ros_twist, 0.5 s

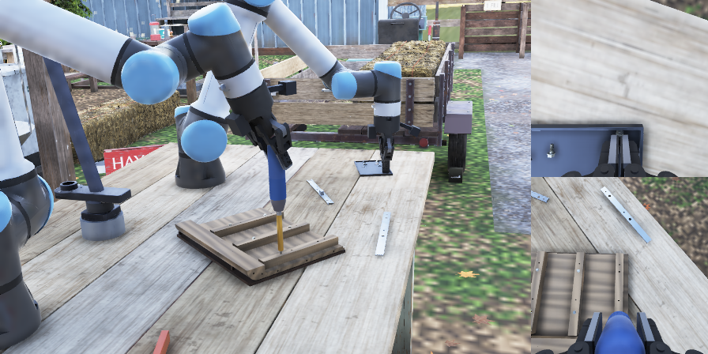R 470 -85 235, 26 34 -91, 81 -59 1, 32. L 585 588 29, -1 0 -100, 29 -96 0, 2. Camera 804 -1100 524, -32 90 -30, 95 32 -5

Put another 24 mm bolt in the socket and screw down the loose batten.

right_twist: {linear: {x: 0.000, y: 0.000, z: 0.000}, angular: {x: 0.00, y: 0.00, z: 0.00}}
right_gripper: {position: 0.022}
left_twist: {linear: {x: 0.000, y: 0.000, z: 0.000}, angular: {x: 0.00, y: 0.00, z: 0.00}}
left_gripper: {position: 0.000}
